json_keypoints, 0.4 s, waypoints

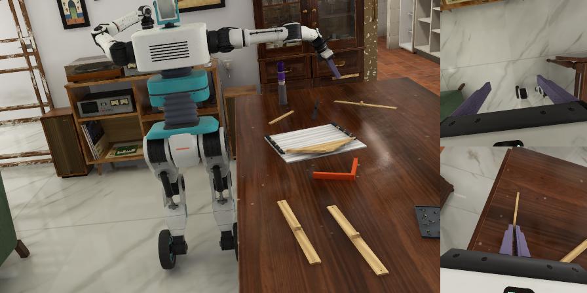R 346 -816 84, 6 -45 -89, -99 -13 0, 6. L 512 184 273, 0 0 -100, 0 -100 0, 128. Base. Camera -1927 -278 663, 93 6 -37, 1 -99 -13
{"right": {"points": [339.1, -762.4, 190.6, 358.8, -814.7, 83.7, 333.2, -818.2, 83.8]}, "left": {"points": [512.7, 183.3, 392.7, 512.2, 109.7, 272.4, 512.2, 257.7, 273.0]}, "base": [0.0, 0.0, 0.000]}

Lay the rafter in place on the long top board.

{"right": {"points": [338.8, -762.2, 190.5, 355.7, -815.0, 83.6, 335.9, -817.7, 83.7]}, "left": {"points": [512.5, 183.4, 392.7, 512.0, 109.9, 272.4, 512.0, 257.9, 273.0]}, "base": [-27.6, 0.0, -0.001]}
